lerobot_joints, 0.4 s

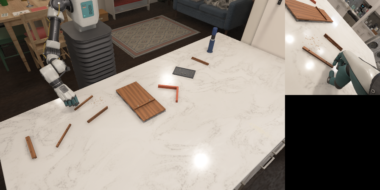R joints 31 29 84 42 -75 -22, 577 -390 26, 1 0 -100, 95 32 1, 8, tips 18 30 106, 18 64 107, 6 43 73, -10 40 65, -21 39 59. Torso joints 276. Base. Camera 1477 -545 832, -60 44 -67, 60 80 -1
{"j1.pos": 30.9, "j2.pos": 29.4, "j3.pos": 83.7, "j4.pos": 41.7, "j5.pos": -75.3, "j6.pos": -21.5, "grip.pos": 9, "thumb_x.pos": 17.6, "thumb_y.pos": 30.4, "thumb_z.pos": 105.8, "index_x.pos": 17.7, "index_y.pos": 64.0, "index_z.pos": 106.8, "middle_x.pos": 6.3, "middle_y.pos": 43.1, "middle_z.pos": 73.3, "ring_x.pos": -10.1, "ring_y.pos": 39.8, "ring_z.pos": 65.0, "little_x.pos": -21.4, "little_y.pos": 39.1, "little_z.pos": 58.8, "t1.pos": 276.1, "forward.pos": 0.0, "left.pos": 0.0, "turn_left.pos": 0.0}

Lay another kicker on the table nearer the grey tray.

{"j1.pos": 26.2, "j2.pos": 23.1, "j3.pos": 90.3, "j4.pos": 34.1, "j5.pos": -71.6, "j6.pos": -15.9, "grip.pos": 3, "thumb_x.pos": 17.6, "thumb_y.pos": 34.5, "thumb_z.pos": 105.3, "index_x.pos": 18.0, "index_y.pos": 60.0, "index_z.pos": 106.6, "middle_x.pos": 6.3, "middle_y.pos": 43.2, "middle_z.pos": 68.6, "ring_x.pos": -10.1, "ring_y.pos": 39.8, "ring_z.pos": 60.7, "little_x.pos": -20.3, "little_y.pos": 40.1, "little_z.pos": 54.5, "t1.pos": 276.1, "forward.pos": 0.0, "left.pos": 0.0, "turn_left.pos": 0.0}
